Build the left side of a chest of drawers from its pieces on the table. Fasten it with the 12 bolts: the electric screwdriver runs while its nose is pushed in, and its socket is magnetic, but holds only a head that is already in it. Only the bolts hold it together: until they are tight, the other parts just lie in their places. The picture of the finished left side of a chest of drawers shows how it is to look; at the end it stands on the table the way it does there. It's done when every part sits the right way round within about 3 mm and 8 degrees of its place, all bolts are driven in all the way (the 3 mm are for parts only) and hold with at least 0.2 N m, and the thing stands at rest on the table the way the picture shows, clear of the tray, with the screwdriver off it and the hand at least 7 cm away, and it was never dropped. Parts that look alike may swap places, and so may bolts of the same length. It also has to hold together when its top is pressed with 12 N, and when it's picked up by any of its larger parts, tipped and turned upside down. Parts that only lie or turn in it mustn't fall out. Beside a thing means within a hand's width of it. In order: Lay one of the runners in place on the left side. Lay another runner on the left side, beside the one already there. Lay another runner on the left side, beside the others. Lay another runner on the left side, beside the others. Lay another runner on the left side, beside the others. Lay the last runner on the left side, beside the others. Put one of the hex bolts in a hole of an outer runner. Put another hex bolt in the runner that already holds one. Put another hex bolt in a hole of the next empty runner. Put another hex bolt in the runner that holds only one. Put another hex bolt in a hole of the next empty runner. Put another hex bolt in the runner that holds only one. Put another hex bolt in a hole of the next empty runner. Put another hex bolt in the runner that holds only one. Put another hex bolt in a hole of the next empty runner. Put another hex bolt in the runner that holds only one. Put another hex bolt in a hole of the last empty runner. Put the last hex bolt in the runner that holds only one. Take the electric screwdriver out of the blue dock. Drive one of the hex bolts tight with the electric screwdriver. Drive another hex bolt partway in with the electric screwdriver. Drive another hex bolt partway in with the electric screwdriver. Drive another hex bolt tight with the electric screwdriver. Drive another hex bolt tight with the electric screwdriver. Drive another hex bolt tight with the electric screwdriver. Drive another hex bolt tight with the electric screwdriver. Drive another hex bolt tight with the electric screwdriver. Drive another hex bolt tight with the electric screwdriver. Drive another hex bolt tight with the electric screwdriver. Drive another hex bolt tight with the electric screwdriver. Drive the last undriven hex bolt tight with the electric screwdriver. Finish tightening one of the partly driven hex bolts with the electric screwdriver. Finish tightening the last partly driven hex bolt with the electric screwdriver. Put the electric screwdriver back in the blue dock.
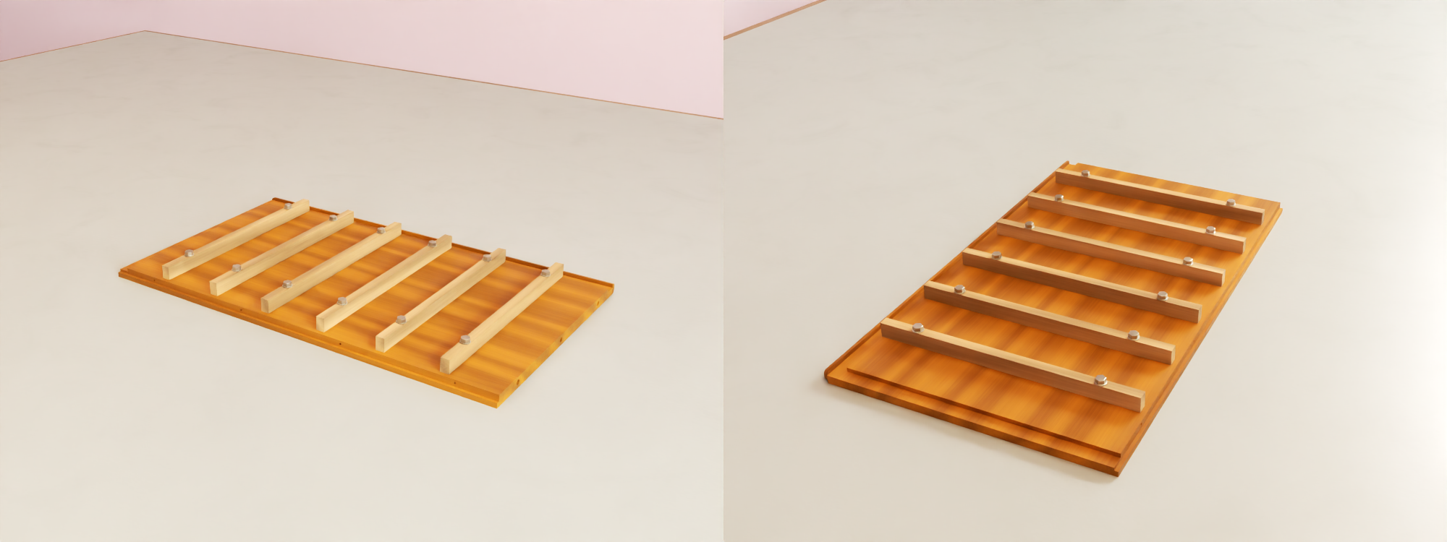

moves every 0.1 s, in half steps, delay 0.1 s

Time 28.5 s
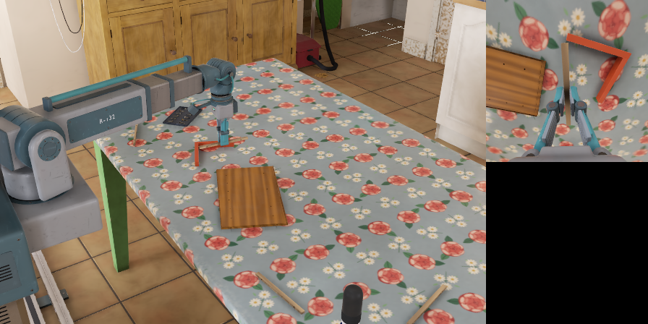C530 R477709653501600500462501592009e461651634

R455496581500494500500
R464496565502496501500
R473498549502496501500
R483498532
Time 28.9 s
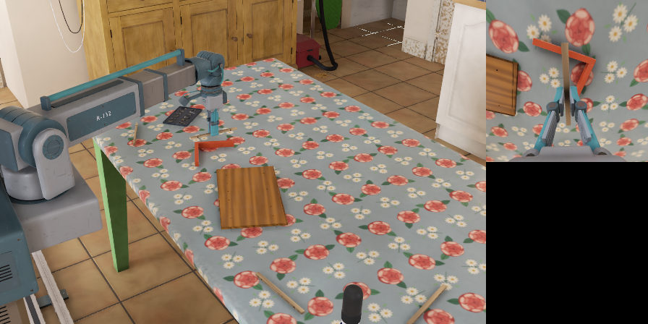C530 R469709668501600499458501591009e455650647

hold
R498500506
hold
hold
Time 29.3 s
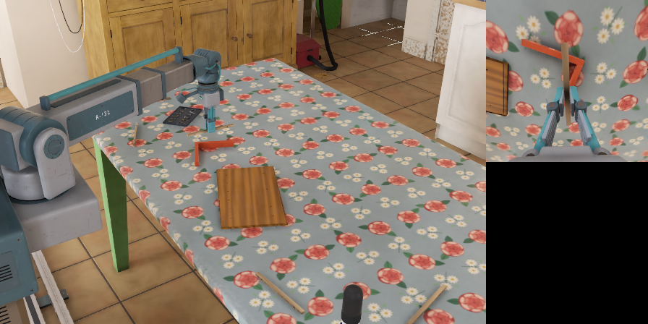C530 R467708672501600500457500590009e453650651

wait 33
R506506502
R513514502
R518528503
R517540500
R512544501
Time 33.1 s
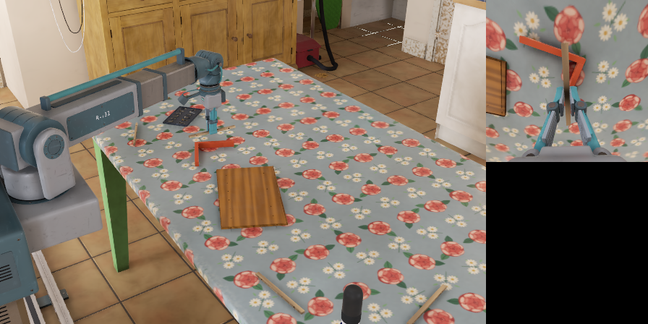C530 R468710672501600500457500590009e455652651

R507544500
R504538501
R503530500
R500522500
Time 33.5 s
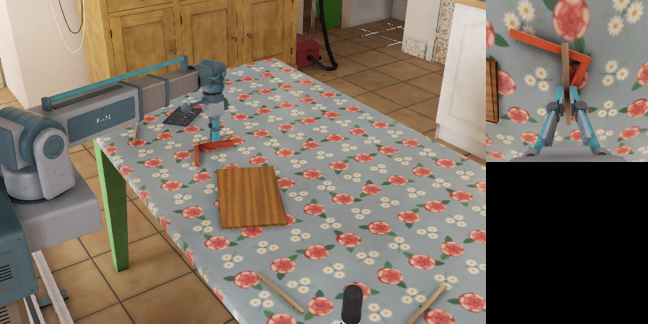C530 R470718672501600500457500590009e456658651

R500512500
hold
hold
hold
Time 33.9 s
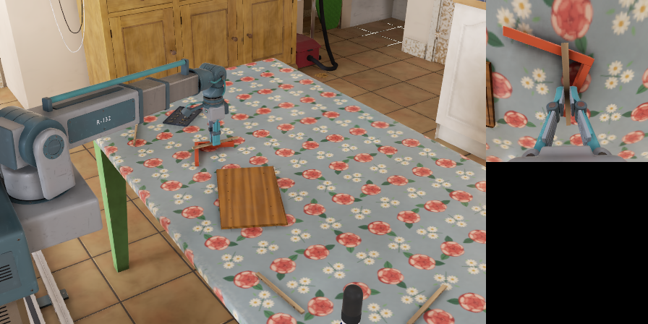C530 R470720672501600500457500590009e456660651

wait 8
R500500500500500500515
R500500500500500500509
hold
hold
hold
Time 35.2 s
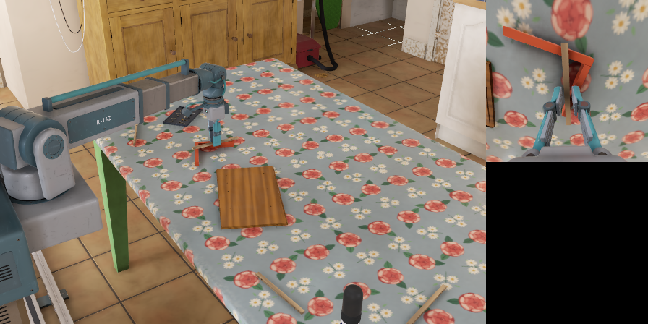C530 R470720672501600500457500590018e456660651

R500500500506500502500
R501500498514500505500
R502500497522500511500
R502500497528500512500
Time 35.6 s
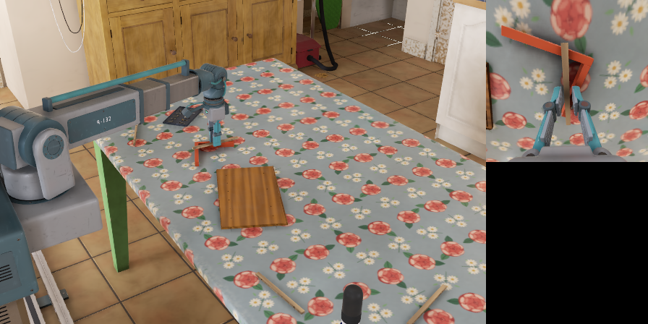C530 R470720672499600504457496590018e457660650

R502502497533500516500
R502502497538500519500
R502502497541500519500
R502500497542500520500
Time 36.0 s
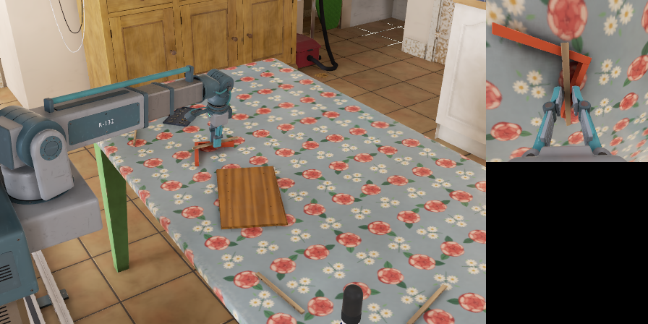C530 R471721672490597523458475587018e461661640

R501500496542500520500
R502500497542500520500
R502502497542500520500
R502502497542502520500
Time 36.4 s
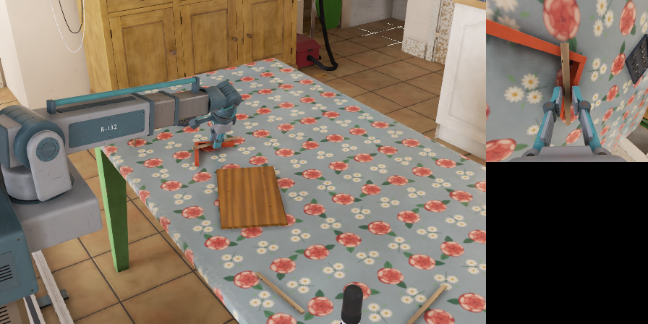C530 R471721671479587545463450578018e465666629

R502502497541502519500
R500502497539500520500
R501502498542500520500
R501502498542500520500
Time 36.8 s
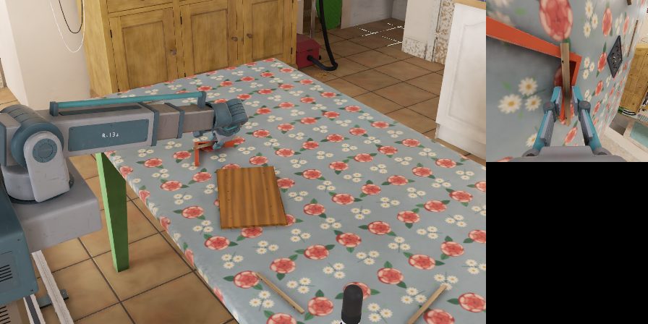C530 R471721671470571564470430564018e470673619

R501502498542500520500
R502504497541500519500
R502504497538500519500
R502502497535500517500
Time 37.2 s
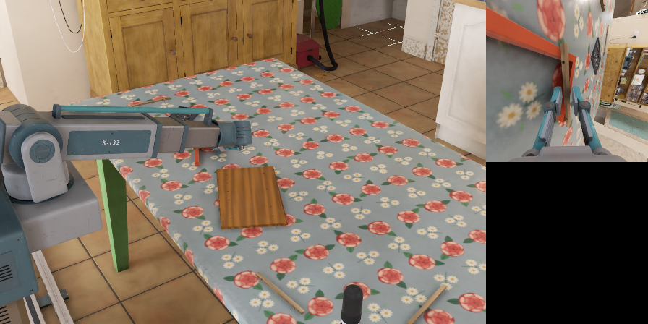C530 R471722671463550578479414545018e473684611

R501502498530500514500
R500502500524500512500
R500502500514500508500
hold
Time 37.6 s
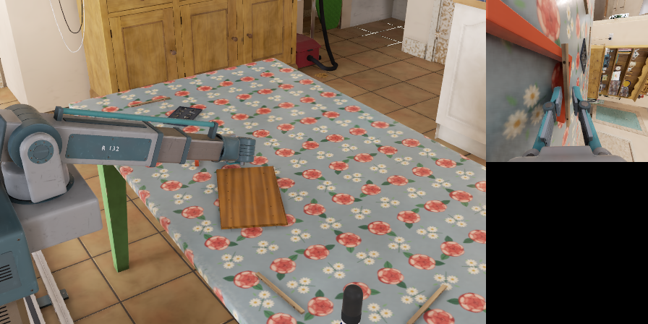C530 R471722670460534585486406531018e475693608

R498502499503500502500
hold
hold
R500500500
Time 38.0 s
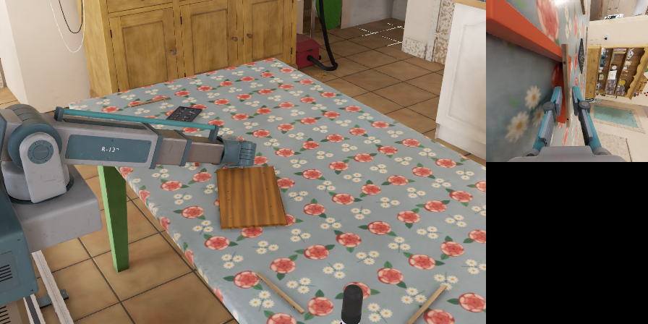C530 R471722670459531586487405528018e476695607

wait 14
R500500500500500500482
hold
hold
hold
hold
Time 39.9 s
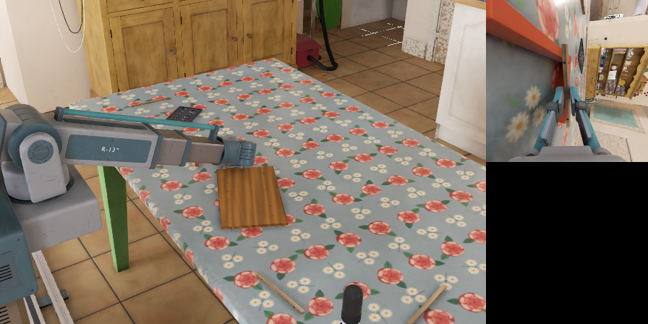C530 R471722670459531586487405528007e476695607

hold
hold
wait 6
R501502498
R501492498498500499500
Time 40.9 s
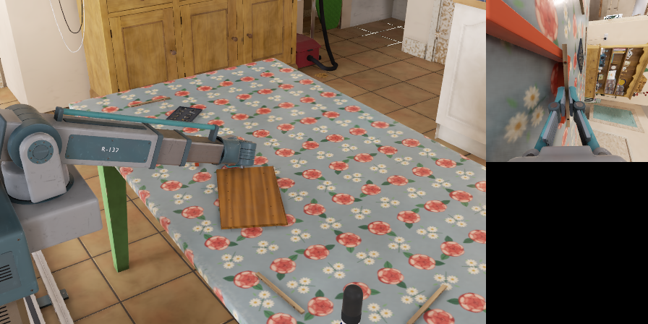C530 R471722670459531586487405528005e476695607

R502480497
R505462486496500499500
R508452471490500498500
R515450447481502496500
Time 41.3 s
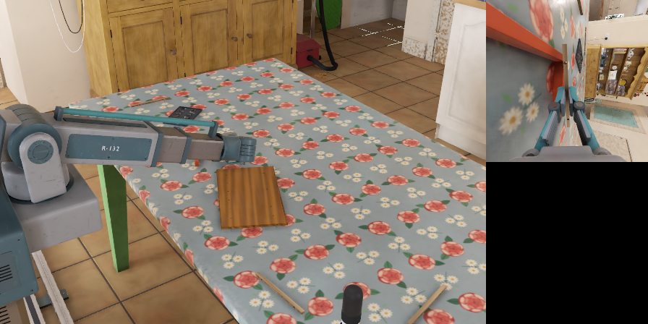C530 R471718669460533585487405530005e476692606

R520458423472504495500
R526468404466506493500
R530478391460506491500
R533486384457506492500
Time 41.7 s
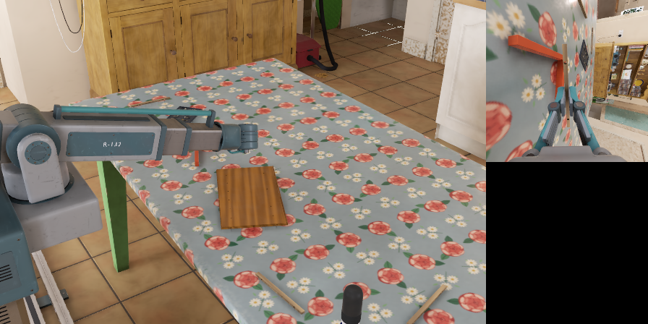C530 R475711656463547580485412545005e476679599

R534490379455506491500
R533496377455508491500
R533500377454508489500
R534502379454510489500
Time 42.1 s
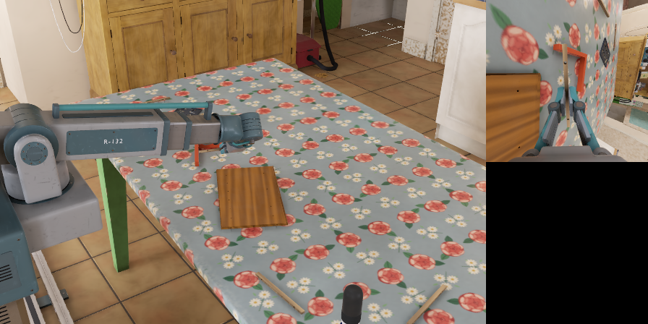C530 R480710636469567567483426565005e477668587

R537504382455510488500
R538504383455510488500
R538504383456510486500
R537504382456512486500
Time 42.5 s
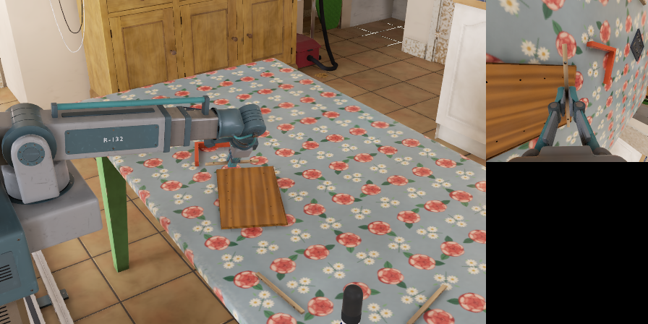C530 R486710616477584550483446583005e477660579

R534504379456512486500
R532502378457512484500
R532502381457512484500
R531502387460512484500
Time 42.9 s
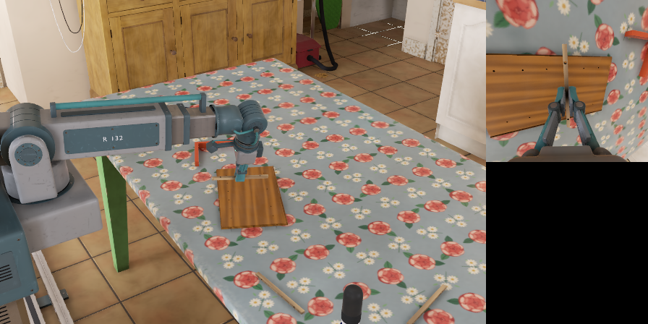C530 R492711596487595529486469594005e477655572

R529504396463510486500
R527504409468510487500
R524504421471508489500
R519502438477506491500
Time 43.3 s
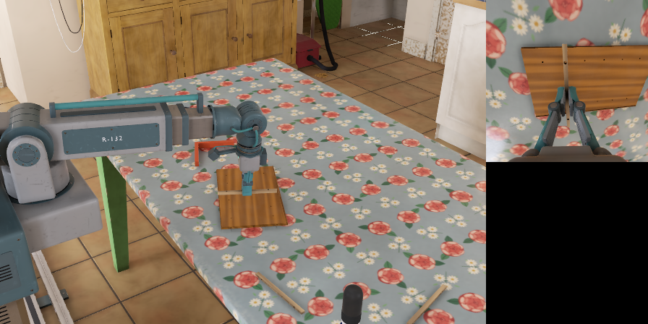C530 R497711579496599510490490599005e476652566

R516502450481504492500
R510502468
hold
R502500494
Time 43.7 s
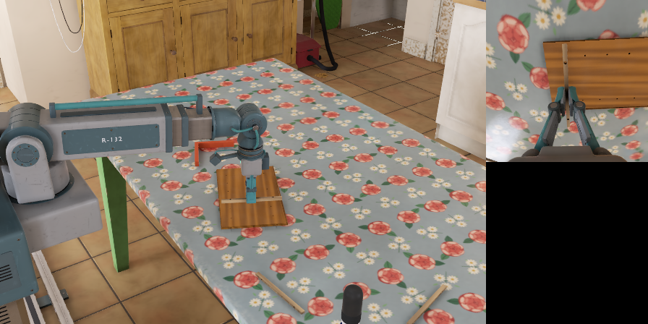C530 R499711571500600501493499600005e476652564

R501500498498500499500
hold
hold
hold
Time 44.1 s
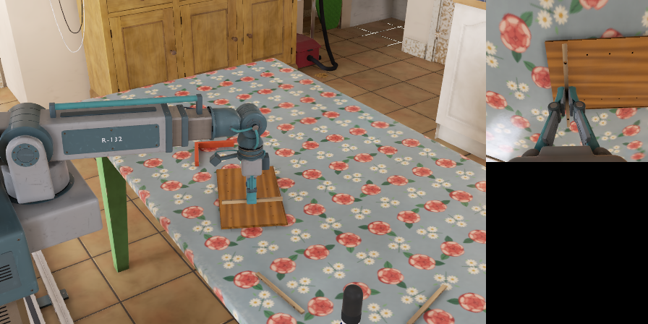C530 R499711571501600500493500600005e475652564

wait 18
R500506500
R500516497
R498528496
R498538496500498500500
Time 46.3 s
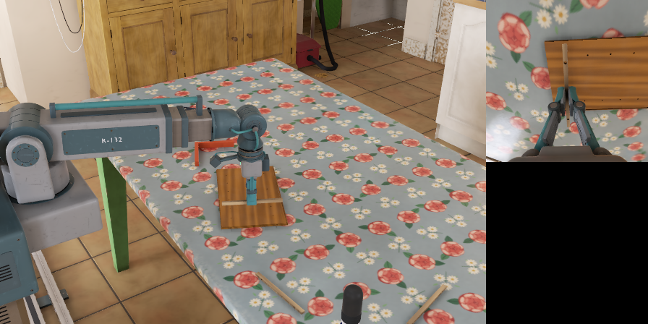C530 R499713571501600500493500600005e475653564

R500540497
R501540498
R500534500
R499528502
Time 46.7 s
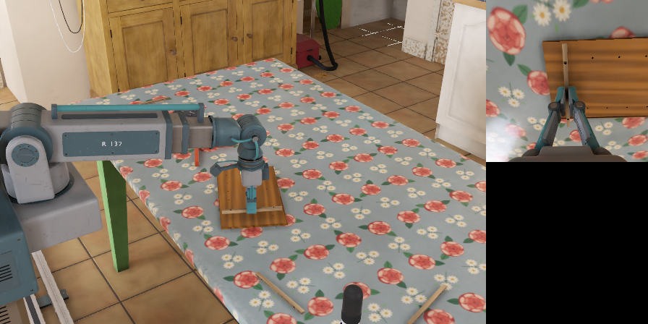C530 R499719570501600500492500600005e475658563

R499518502
hold
R500504500
hold
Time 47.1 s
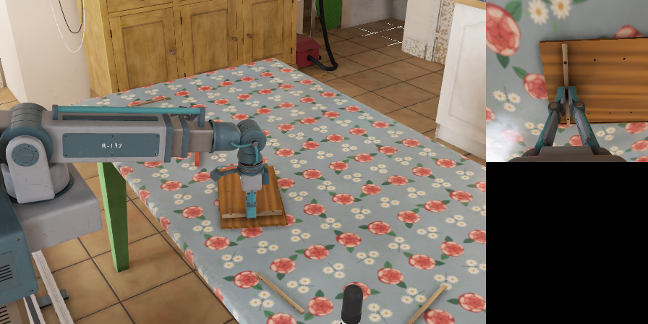C530 R499722570501600500492500600005e475661563

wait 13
R500502500
R502504501
R502506501
hold
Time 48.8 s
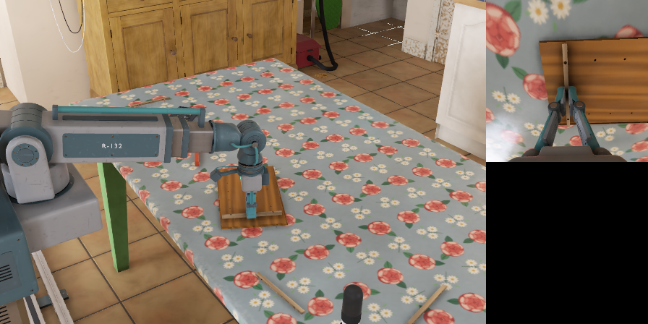C530 R499723570501600500492500600005e475661563

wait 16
R498502499
hold
hold
hold
hold
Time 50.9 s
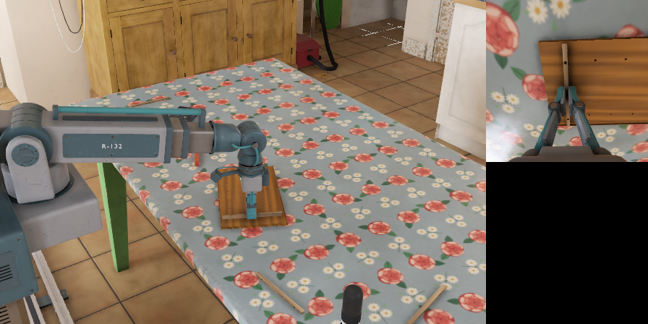C530 R499723570501600500492500600005e476662563

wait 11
R500502500500500500514
hold
hold
hold
hold
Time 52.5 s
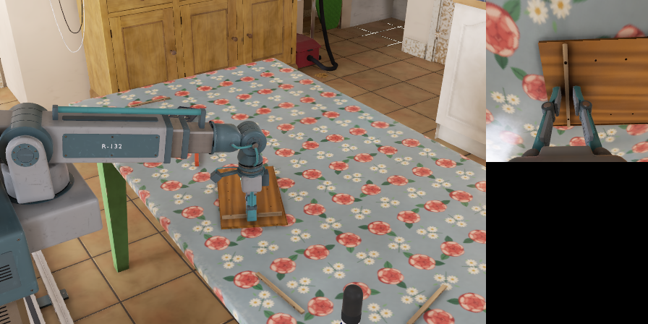C530 R499723570501600500492500600020e476662563

hold
hold
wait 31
R500494500
R500482500
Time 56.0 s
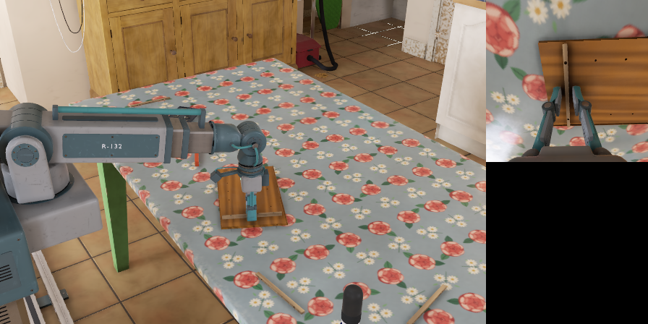C530 R499723570501600500492500600020e476662563

R500464493500504500500
R502450477500510500500
R508446454500520500500
R512454428500530500500
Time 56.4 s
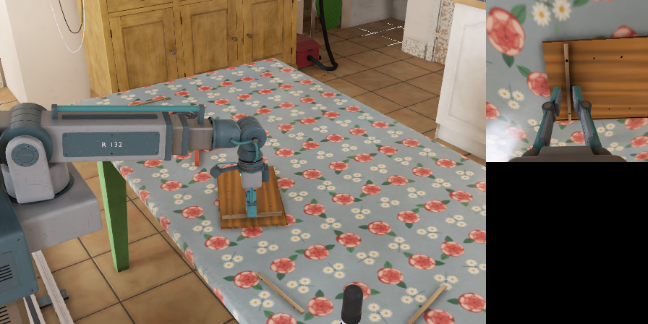C530 R499719569501600500494500600020e475658562

R516464408499538502500
R519476396499544502500
R523484391500546500500
R525490388498548499500
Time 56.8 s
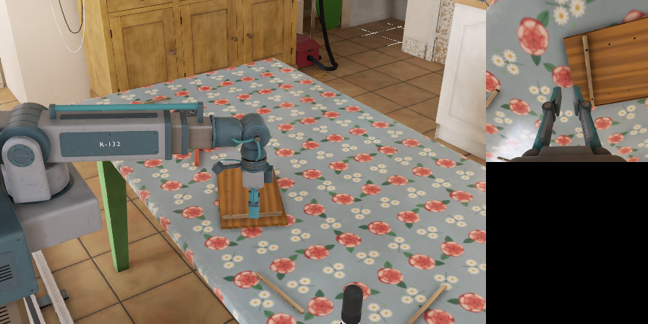C530 R502712555500600500513500599020e477652551

R525494385498548499500
R523496384497550500500
R522496386499550502500
R521496387500548500500
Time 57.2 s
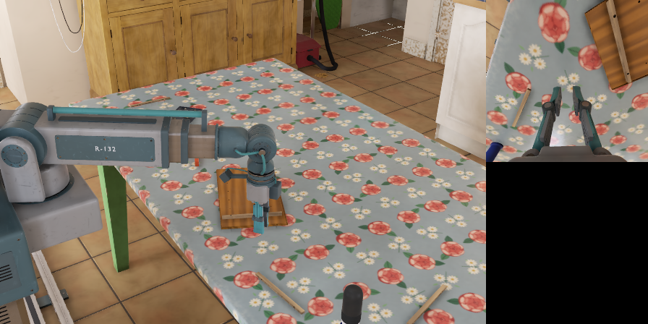C530 R506710536500600500540500592020e481651536

R518496391498546499500
R518498395498544499500
R515498406497540500500
R514498417499536502500
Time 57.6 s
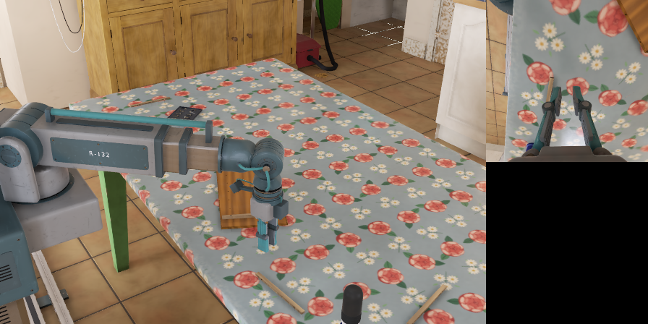C530 R509710518500600500564500577020e484651521

R511498432500530500500
R511498446500522500500
R508500461498516499500
hold
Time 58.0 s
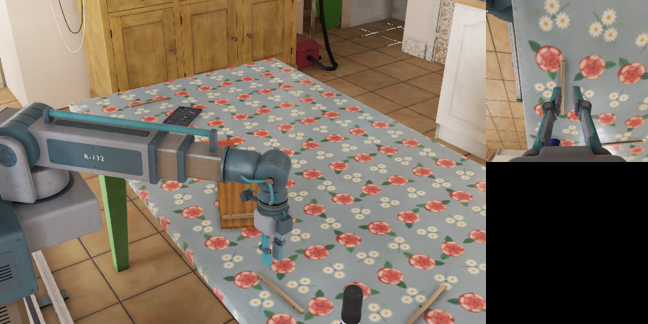C530 R511710506500600500577500564020e487651510

hold
R500500497
hold
hold
hold
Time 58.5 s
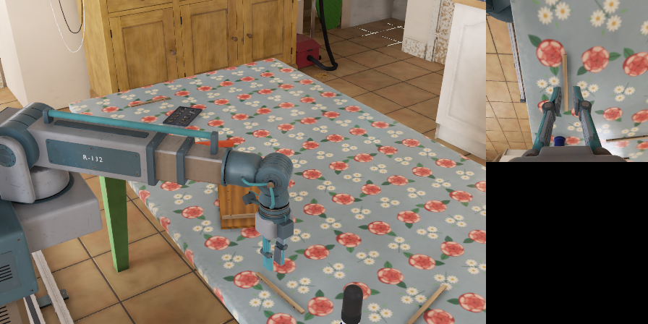C530 R511710503500600499579500561020e487651509

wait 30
R503506495
R509512487500502500500
R512526479
R516536474
R513546475500502500500
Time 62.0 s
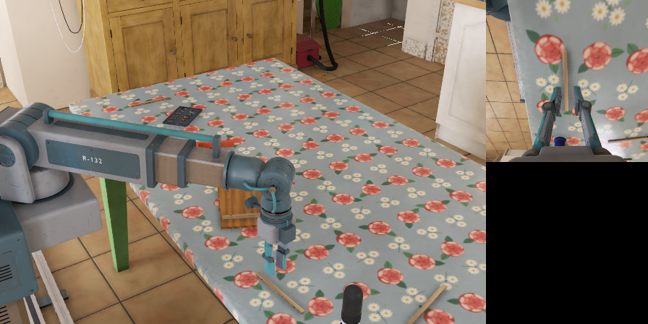C530 R513712501500600499580500561020e488652507

R511552478
R506550485
R503546492
R501538498
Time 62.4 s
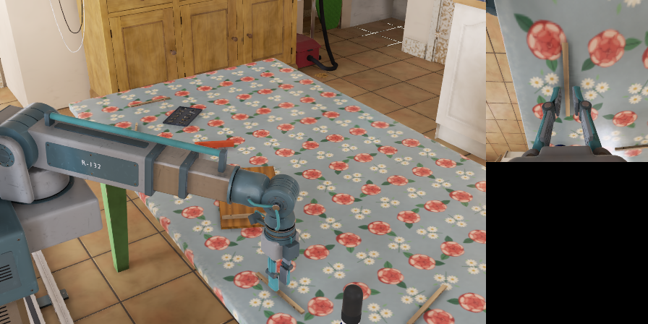C530 R514720497500600499580500560020e490659504

R499530502
R500520503
hold
hold
